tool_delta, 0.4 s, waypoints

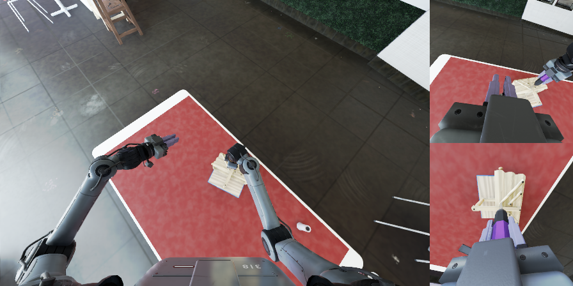R 97 818 189, 0 100 -1, 26 1 97, 31. L -190 621 264, 60 53 60, 71 0 -71, 13. Base. Head 0 69. Camera 1125, 0 93 36, 100 0 0

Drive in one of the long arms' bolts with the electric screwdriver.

R499499504499500500490 L500500500 B500500500 E501500
